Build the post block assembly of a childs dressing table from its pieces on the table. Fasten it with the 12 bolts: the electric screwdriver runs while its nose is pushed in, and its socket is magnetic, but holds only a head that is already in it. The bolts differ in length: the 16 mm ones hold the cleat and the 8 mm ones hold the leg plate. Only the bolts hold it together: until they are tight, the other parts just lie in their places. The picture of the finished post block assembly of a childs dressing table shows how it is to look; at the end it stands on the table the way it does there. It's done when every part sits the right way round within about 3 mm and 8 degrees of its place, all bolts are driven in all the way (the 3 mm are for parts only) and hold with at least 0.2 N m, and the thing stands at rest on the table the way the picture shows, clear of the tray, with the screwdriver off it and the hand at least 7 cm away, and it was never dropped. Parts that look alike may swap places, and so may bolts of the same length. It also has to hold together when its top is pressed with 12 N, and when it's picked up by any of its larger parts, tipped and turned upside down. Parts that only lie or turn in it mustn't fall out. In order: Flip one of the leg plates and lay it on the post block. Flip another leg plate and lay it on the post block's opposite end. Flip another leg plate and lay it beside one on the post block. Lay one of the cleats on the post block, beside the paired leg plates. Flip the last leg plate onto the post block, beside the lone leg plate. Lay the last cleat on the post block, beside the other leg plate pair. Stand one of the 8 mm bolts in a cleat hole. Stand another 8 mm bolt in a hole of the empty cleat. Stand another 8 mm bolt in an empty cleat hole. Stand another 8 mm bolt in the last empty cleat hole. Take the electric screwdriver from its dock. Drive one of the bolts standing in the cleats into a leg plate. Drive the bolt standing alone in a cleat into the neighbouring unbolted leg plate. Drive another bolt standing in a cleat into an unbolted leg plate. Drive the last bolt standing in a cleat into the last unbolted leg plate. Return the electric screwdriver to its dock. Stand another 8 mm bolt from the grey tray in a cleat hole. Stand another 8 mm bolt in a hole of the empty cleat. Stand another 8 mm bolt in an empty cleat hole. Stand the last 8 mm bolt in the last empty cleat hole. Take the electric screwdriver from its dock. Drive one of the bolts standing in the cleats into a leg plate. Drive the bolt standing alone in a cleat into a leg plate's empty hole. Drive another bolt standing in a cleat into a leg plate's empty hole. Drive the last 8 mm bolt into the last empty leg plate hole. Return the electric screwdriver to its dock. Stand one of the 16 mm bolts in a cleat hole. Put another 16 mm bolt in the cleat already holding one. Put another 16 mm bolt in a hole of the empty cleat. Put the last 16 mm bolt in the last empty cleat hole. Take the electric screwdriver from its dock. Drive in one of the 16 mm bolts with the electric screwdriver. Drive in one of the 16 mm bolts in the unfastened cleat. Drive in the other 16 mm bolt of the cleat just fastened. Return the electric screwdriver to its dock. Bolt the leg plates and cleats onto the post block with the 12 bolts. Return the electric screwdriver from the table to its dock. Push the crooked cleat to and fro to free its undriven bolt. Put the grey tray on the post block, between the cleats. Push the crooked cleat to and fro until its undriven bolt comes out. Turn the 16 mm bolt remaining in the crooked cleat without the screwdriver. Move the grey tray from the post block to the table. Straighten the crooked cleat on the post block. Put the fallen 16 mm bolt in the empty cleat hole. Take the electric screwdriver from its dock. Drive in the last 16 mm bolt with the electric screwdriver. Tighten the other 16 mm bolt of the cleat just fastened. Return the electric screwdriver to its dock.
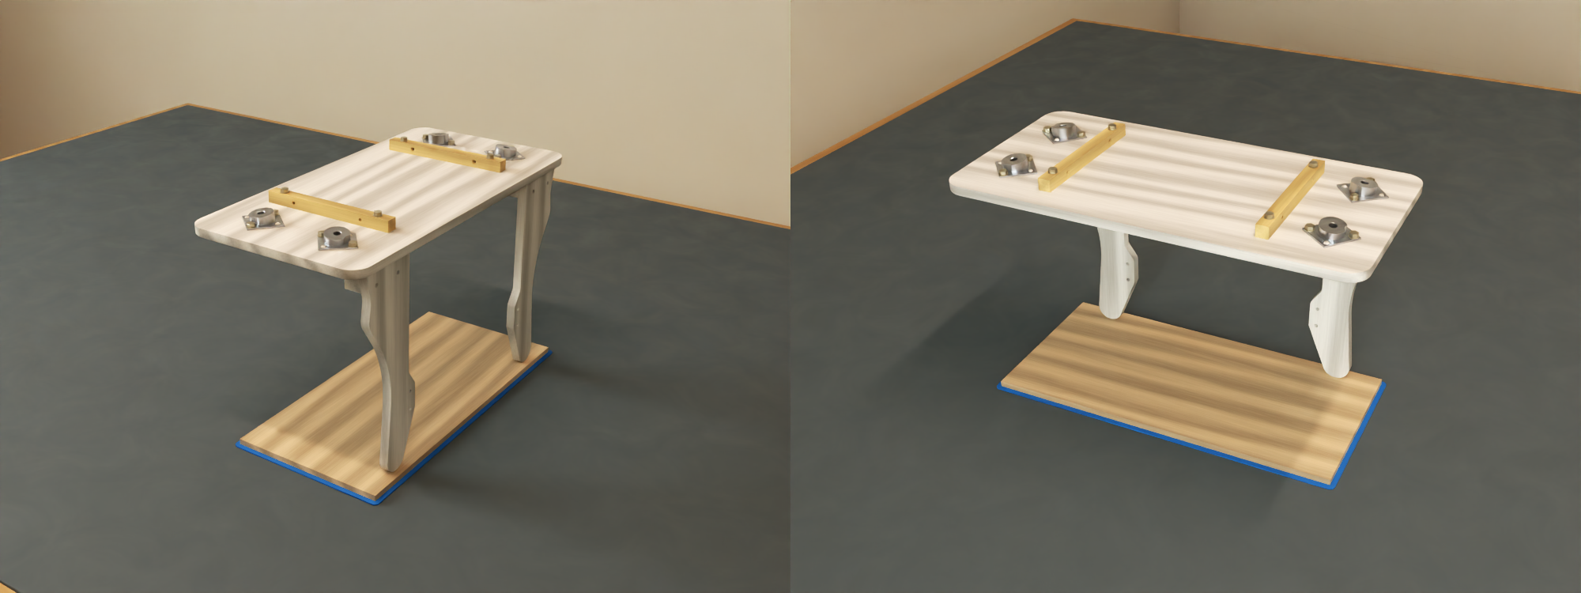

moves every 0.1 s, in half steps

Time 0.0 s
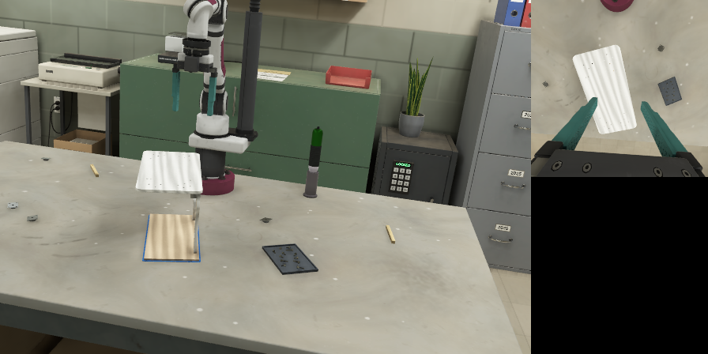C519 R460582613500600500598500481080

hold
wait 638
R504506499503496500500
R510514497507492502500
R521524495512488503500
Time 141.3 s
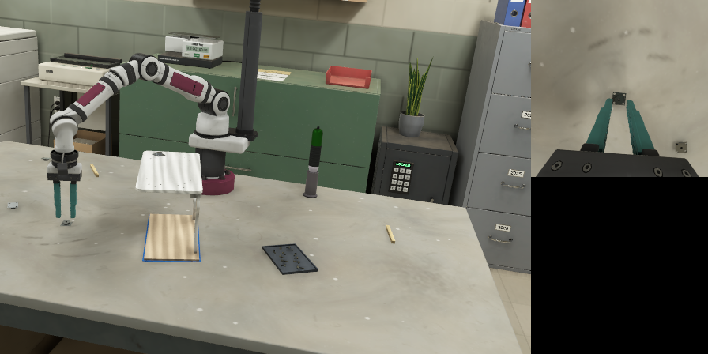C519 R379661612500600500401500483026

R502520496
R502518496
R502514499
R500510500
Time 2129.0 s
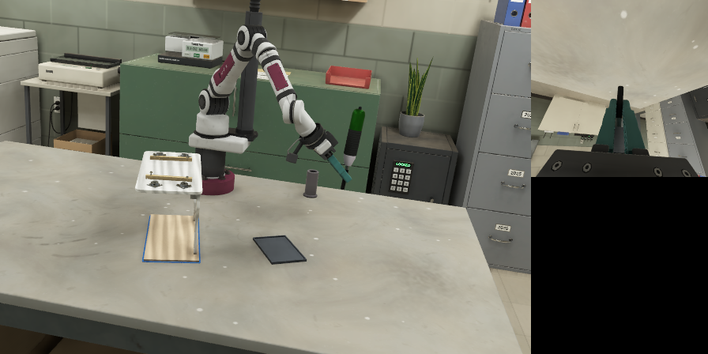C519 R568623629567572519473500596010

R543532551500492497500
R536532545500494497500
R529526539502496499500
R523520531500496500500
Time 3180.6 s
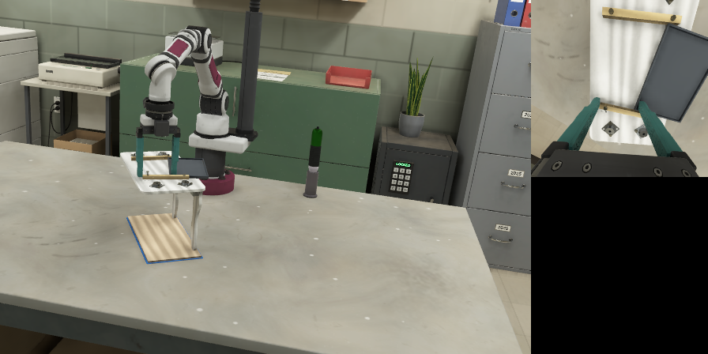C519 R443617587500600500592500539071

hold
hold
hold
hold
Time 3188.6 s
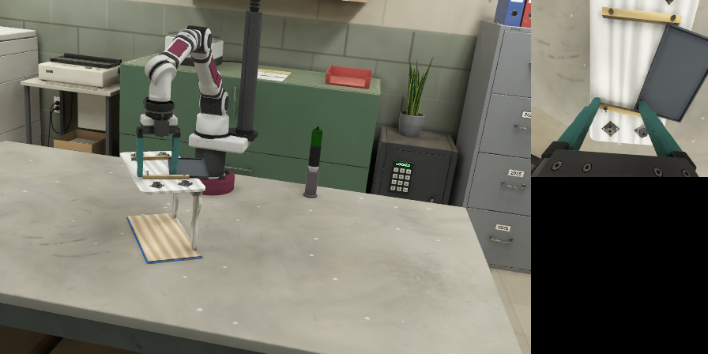C519 R443617587500600500592500539071

hold
hold
hold
R500494500
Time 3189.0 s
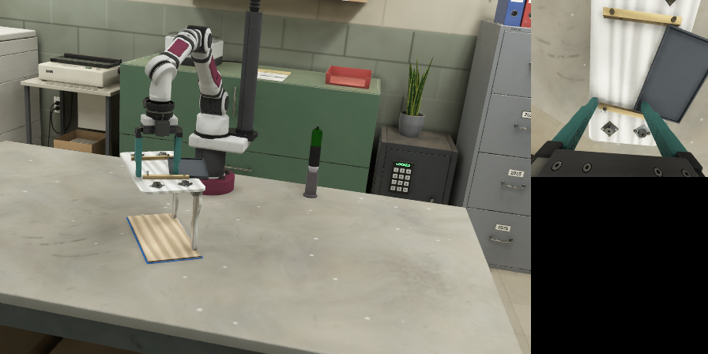C519 R443617587500600500592500540080

R499484498
R499478498
R500478500
R500486500502470499500
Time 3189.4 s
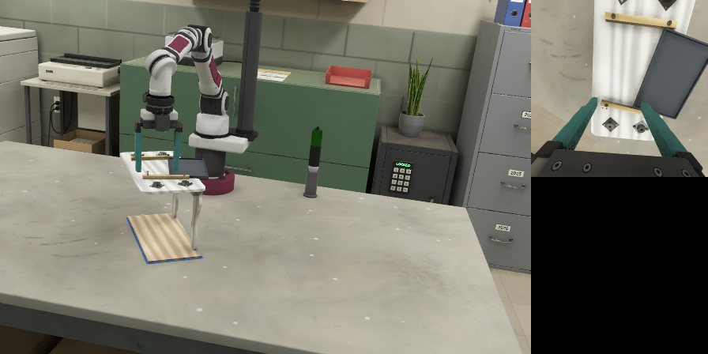C519 R443613587500600500592500540080

R500494500500426500500
R500500500500400500500
R500500500500392500500
R500500500500392500500
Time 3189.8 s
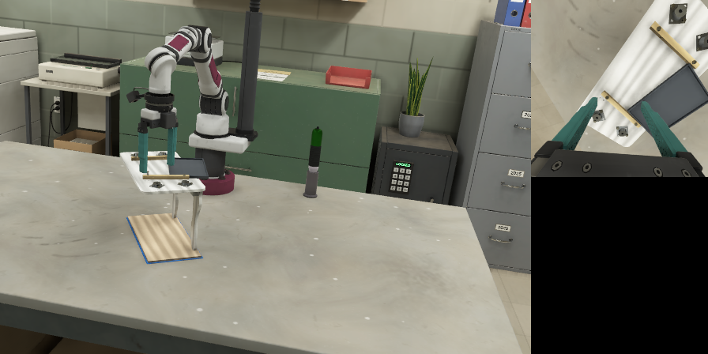C519 R443613587500600501558499581080

R500500500500392500500
R502500499500392500500
R500500497500392500500
R499498471500422500500
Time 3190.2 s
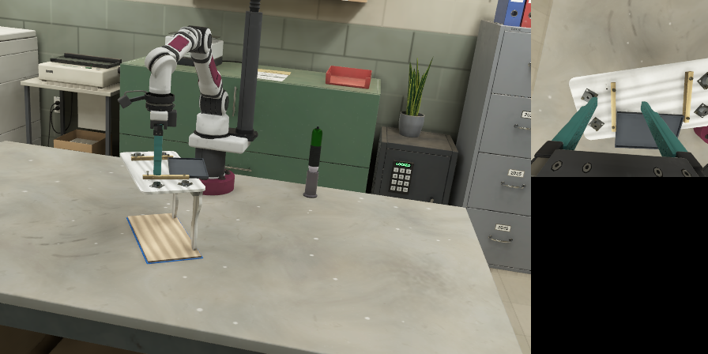C519 R443613587500600501484499599080

R497498435500464500500
R498500430
R500502460
R500506487
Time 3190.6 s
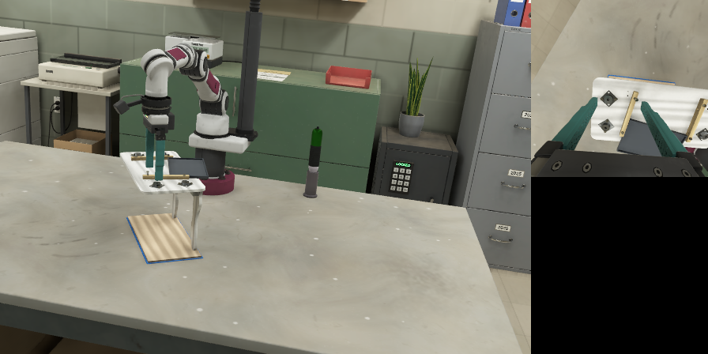C519 R443612576499600502459498591080

R499514498
R499520498
R499520498
R499516498
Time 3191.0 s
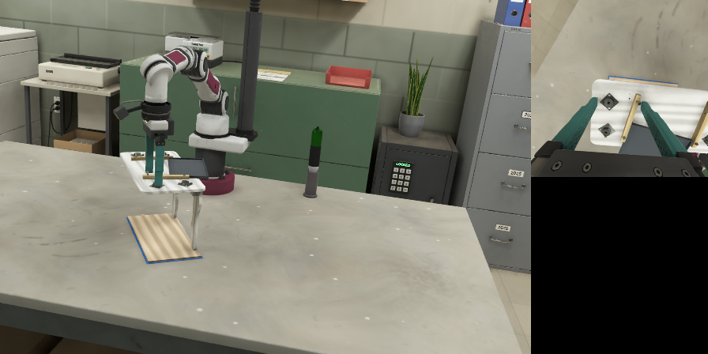C519 R443616576499600501459498591080

R498512501
R500508500
hold
hold
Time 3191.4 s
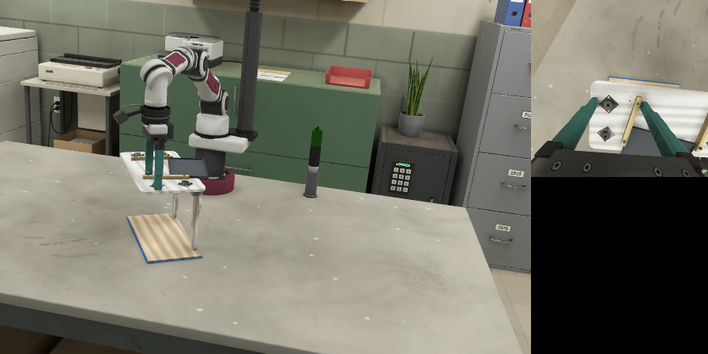C519 R443618576499600501459499591080

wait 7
R500500500500500500492
hold
hold
hold
R500500500500500500480
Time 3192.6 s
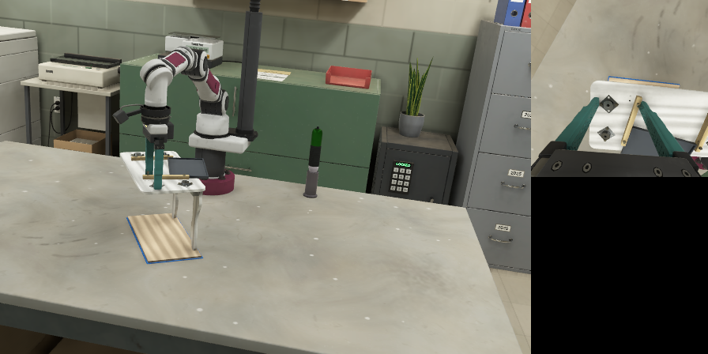C519 R443618576499600501459499591075

R500500497
hold
R498500501
hold
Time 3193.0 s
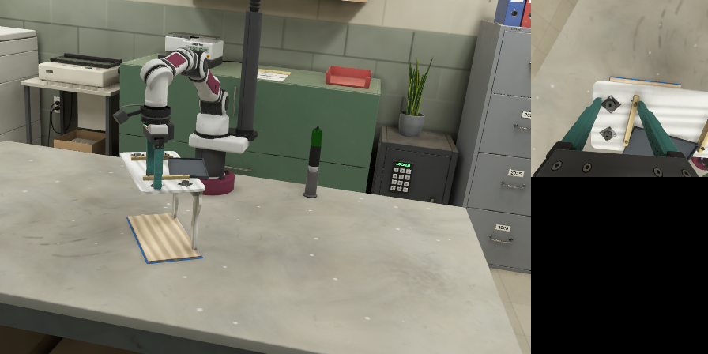C519 R443618575500600501460499591065

R499500498
hold
hold
hold
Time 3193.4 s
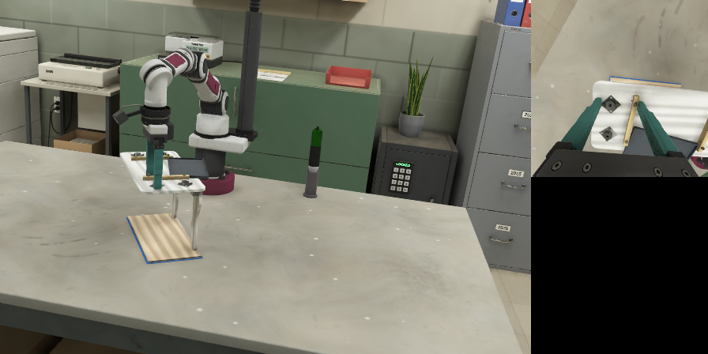C519 R443618575500600501460499592065

hold
hold
hold
hold
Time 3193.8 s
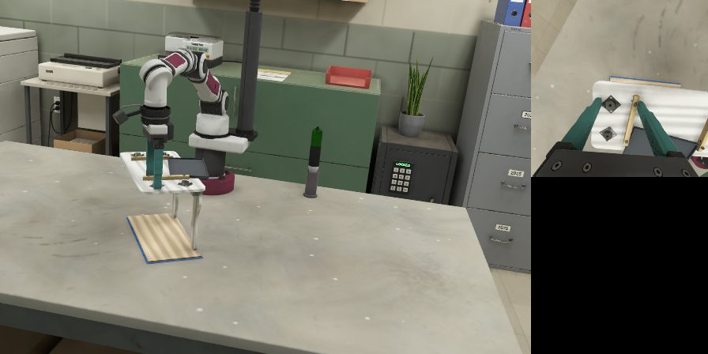C519 R443618575500600501460499592065

hold
hold
hold
hold
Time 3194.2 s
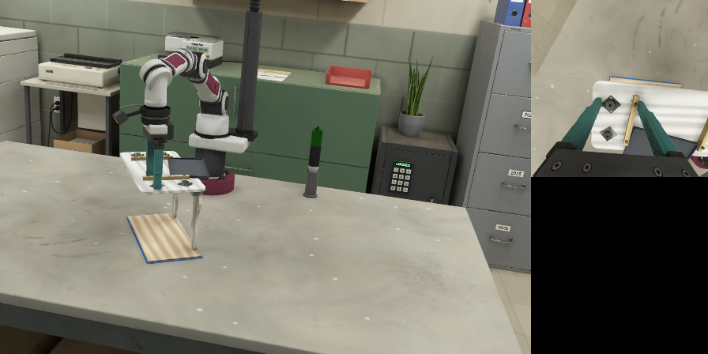C519 R443618575500600501460499592065

hold
hold
hold
hold
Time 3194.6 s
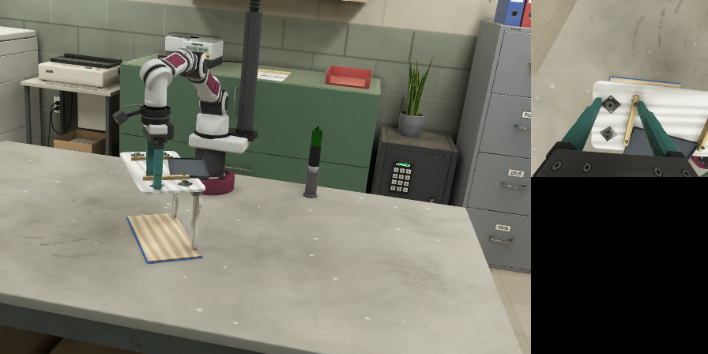C519 R443618575500600501460499592065

hold
hold
hold
hold
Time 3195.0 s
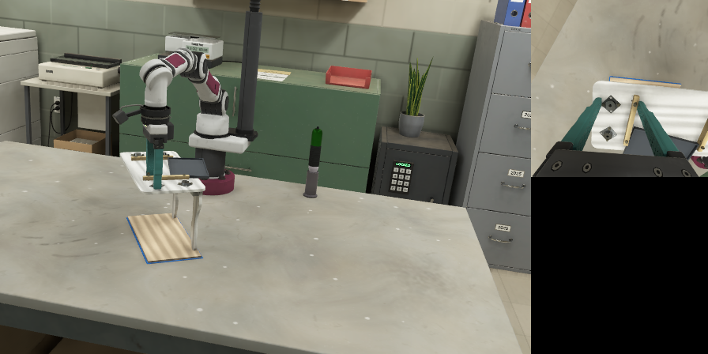C519 R443618575500600501460499592065

hold
hold
hold
hold
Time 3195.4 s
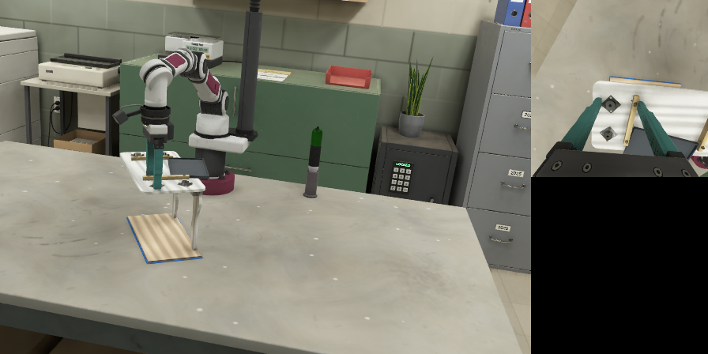C519 R443618575500600501460499592065

hold
hold
hold
hold
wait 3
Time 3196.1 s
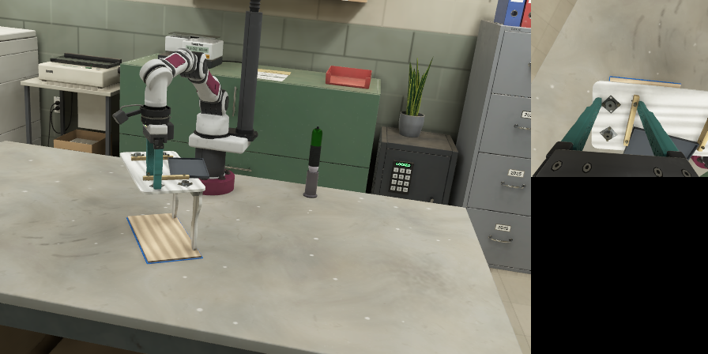C519 R443618575500600501460499592065

hold
hold
hold
hold
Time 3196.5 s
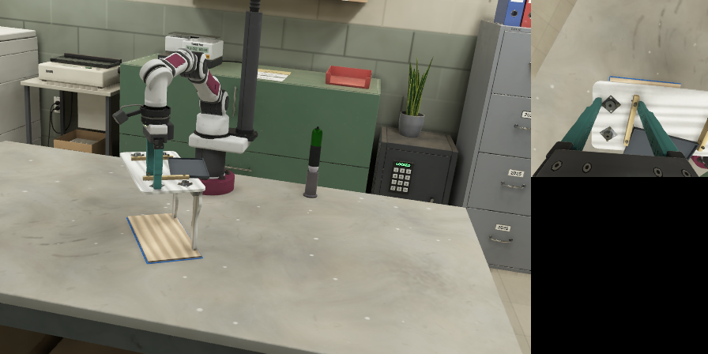C519 R443618575500600501460499592065

hold
hold
hold
hold
hold
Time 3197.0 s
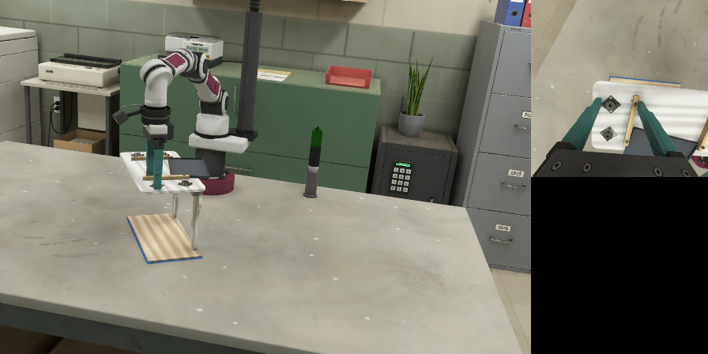C519 R443618575500600501461499592065

hold
hold
hold
hold
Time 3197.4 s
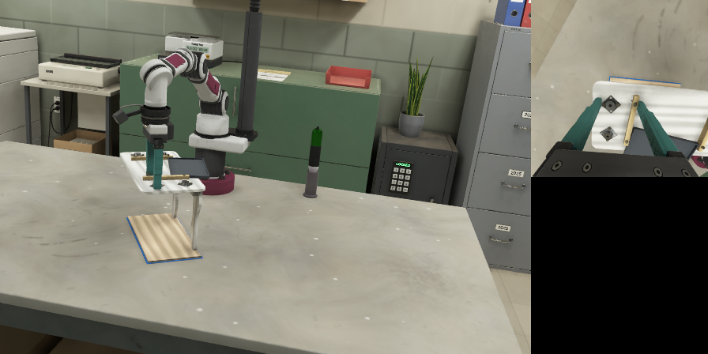C519 R443618575500600501461499592065

hold
hold
hold
hold
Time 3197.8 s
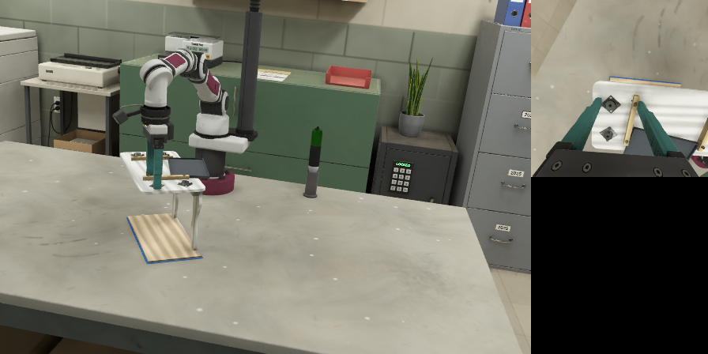C519 R443618575500600501461499592065

hold
hold
R499500498498498501514
R499500498498498501511
hold
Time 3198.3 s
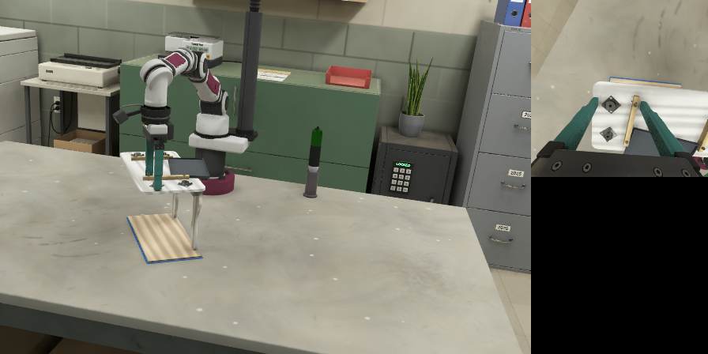C519 R443618574499600501460499592076

hold
hold
R503492500
R503482500
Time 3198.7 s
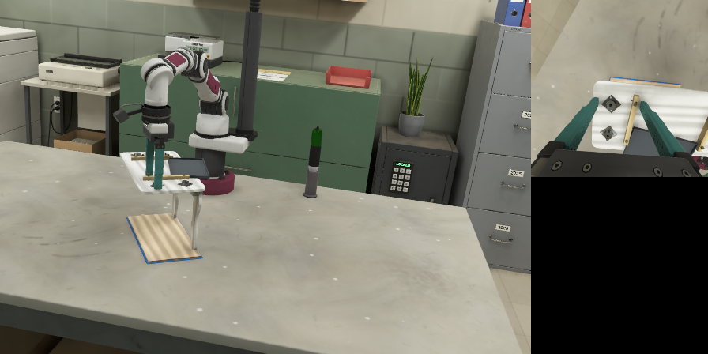C519 R443617575499600501460499592076

R500476500
R498476501
R495484506500492500500
R492492513500486500500
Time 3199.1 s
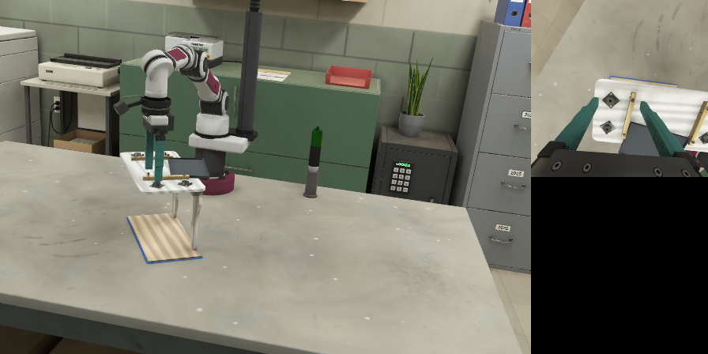C519 R442613575499600500456499590076

R494498512500488500500
hold
hold
R500500500503500500460
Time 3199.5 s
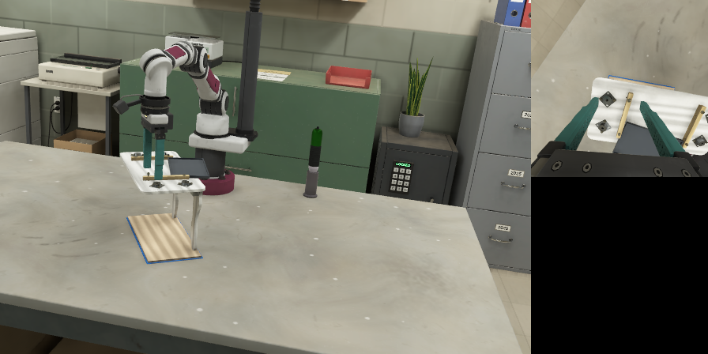C519 R442612577499600500453499588076

R500500500501500502460
R500500500500500500460
R500500500500500500460
R500500500500500500460
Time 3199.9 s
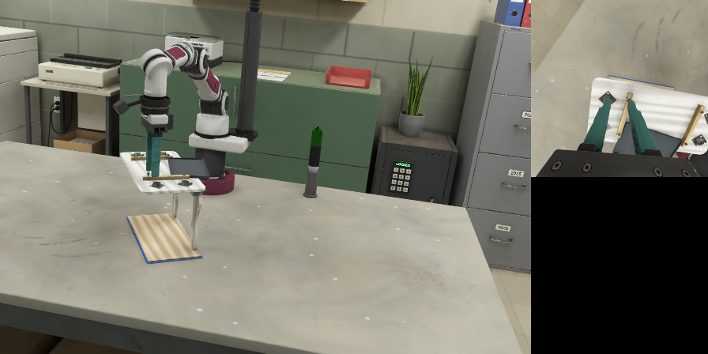C519 R442612577499600501453499588023

R500500500500500500470
hold
hold
R500502500
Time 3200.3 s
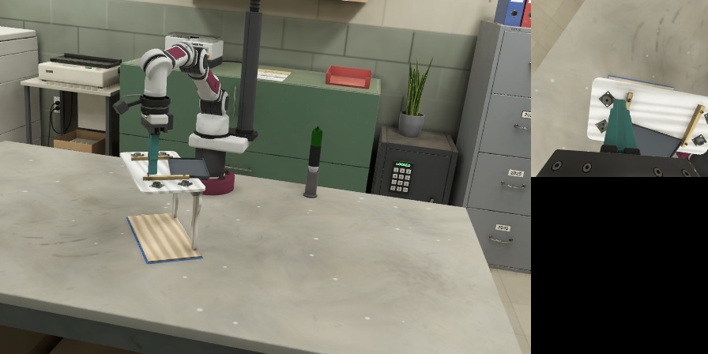C519 R442612577499600501453499588000

R499510498
R499518498
R498518501
R498514501
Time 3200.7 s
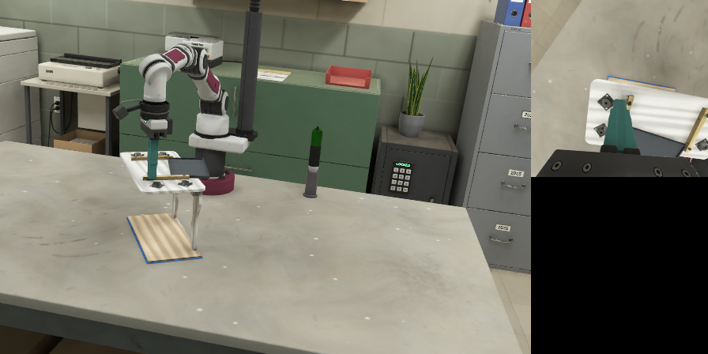C519 R442616577499600501453499588000

R500510500
R500508500
R500506500
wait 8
R500500500500500500514
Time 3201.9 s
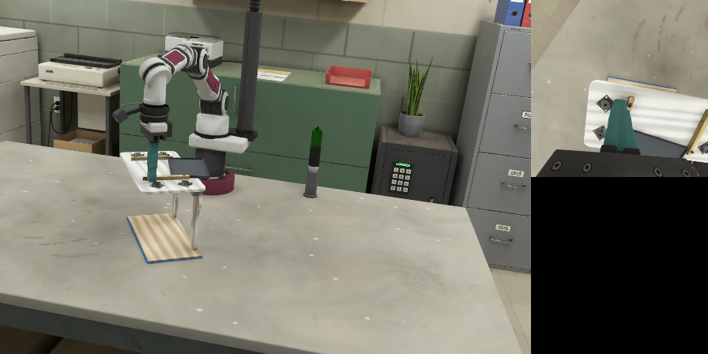C519 R442617576499600501453499588000

R500500500500500500512
hold
hold
R500500503500500500517
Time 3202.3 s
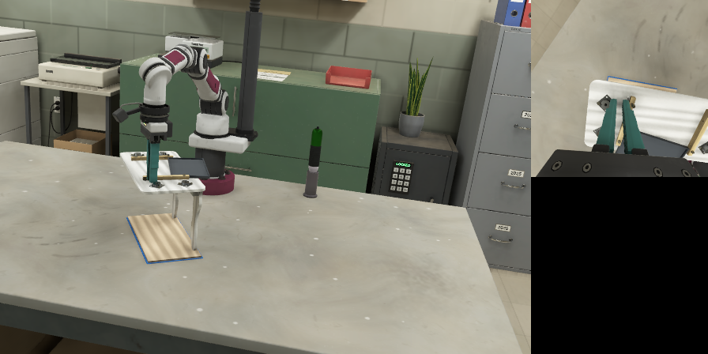C519 R442617576499600501453499588010

hold
R500500503
hold
hold
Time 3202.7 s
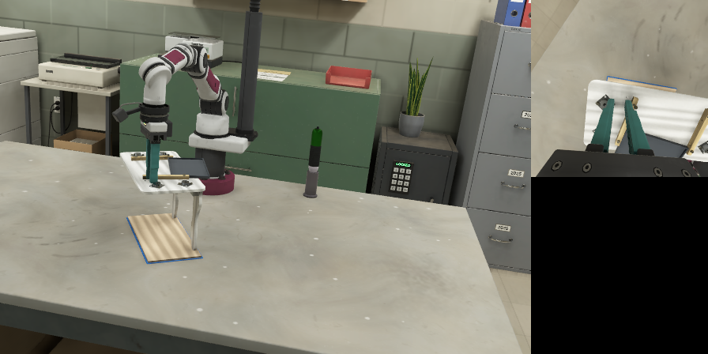C519 R442617577499600501454499589019

hold
hold
hold
hold
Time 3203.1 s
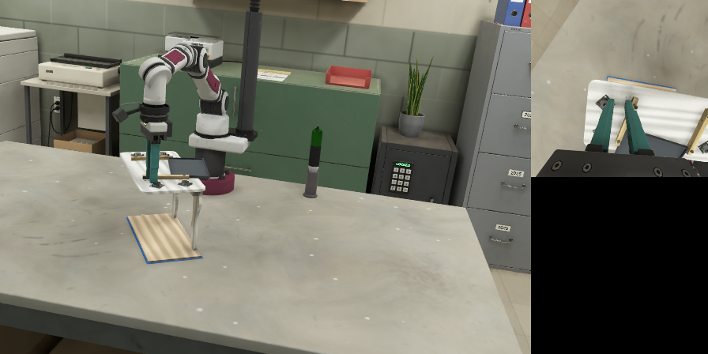C519 R442617577499600501454499589019

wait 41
R500500500
hold
hold
R500500503
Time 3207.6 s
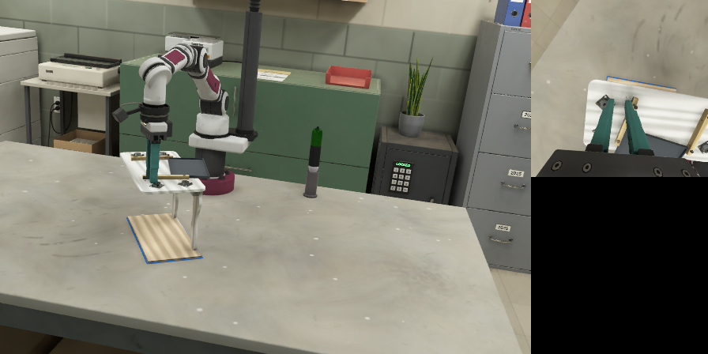C519 R442617577499600501453499589019

hold
hold
hold
hold
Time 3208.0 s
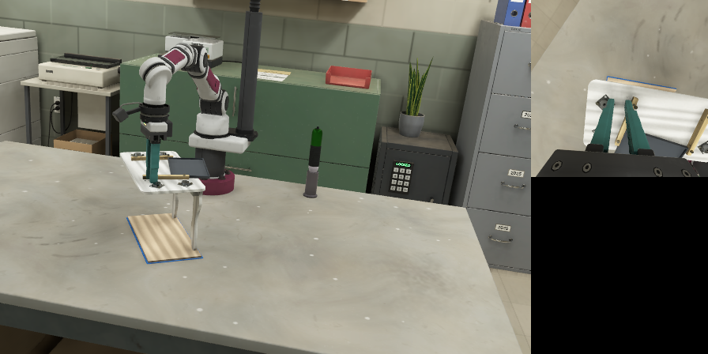C519 R442617577499600501453499589019

hold
hold
hold
hold
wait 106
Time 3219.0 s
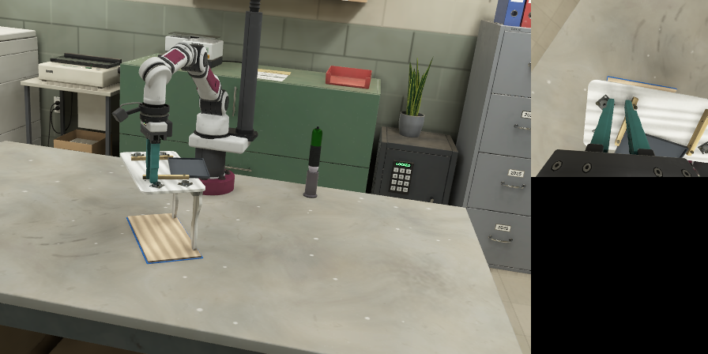C519 R442617577499600500453499589019

hold
hold
hold
hold
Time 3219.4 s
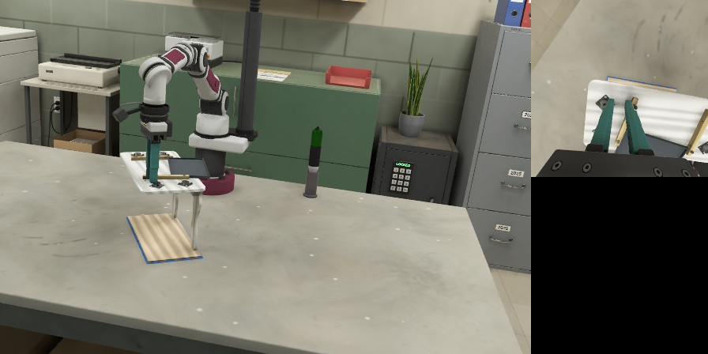C519 R442617577499600500453499589019

hold
hold
hold
hold
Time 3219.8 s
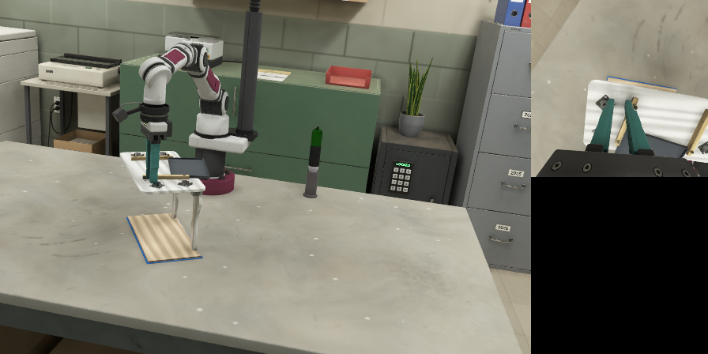C519 R442617577499600500453499589019

hold
hold
hold
hold
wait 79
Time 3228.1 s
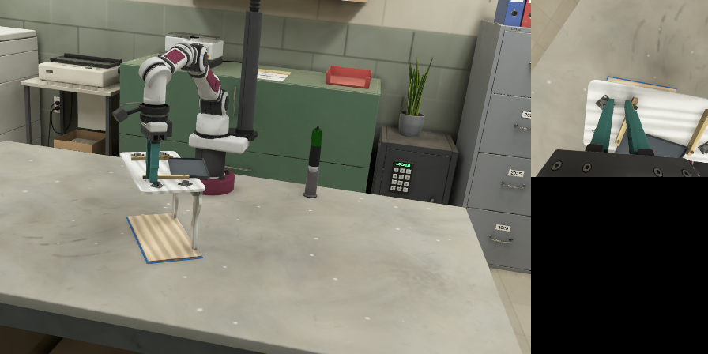C519 R441617577499600500453499589019

hold
hold
hold
hold
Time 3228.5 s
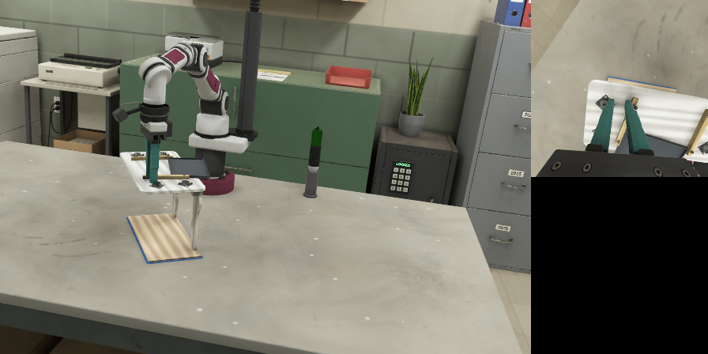C519 R441617577499600500453499589019

hold
hold
hold
hold
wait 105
